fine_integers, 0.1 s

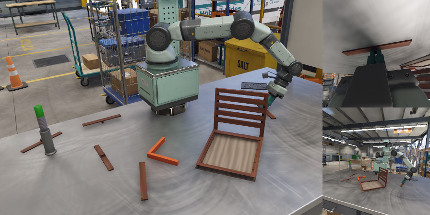R 298 378 24, -18 -47 -86, 94 -35 0, 7. Camera 1164 -625 656, -80 40 -44, 47 88 -6
29827,37810,2440,22781,15840,-6169,695

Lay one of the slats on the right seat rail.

29827,37809,3341,22785,15847,-6153,427
